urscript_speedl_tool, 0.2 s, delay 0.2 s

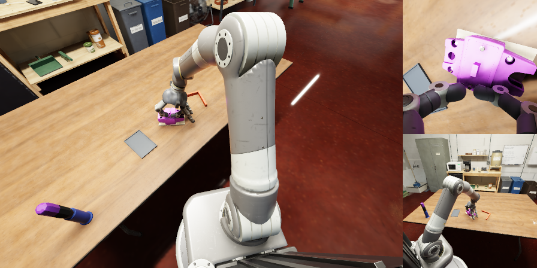R -166 647 558, -35 93 -8, 91 36 21, 9, tips 0 -18 158, 30 123 158, 0 15 160, -30 122 160. Base. Camera 712, 0 82 57, 100 0 0

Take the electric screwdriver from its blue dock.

speedl(in_tool([-0.007, -0.012, -0.034, -0.12, 0.05, 0.03]), a=5)
rq_move(217)
set_thumb([0.000, -0.031, -0.001])
set_index([0.000, 0.003, -0.005])
set_middle([0.000, 0.027, 0.000])
set_ring([0.000, -0.006, 0.004])
set_base([0.000, 0.000, 0.00])
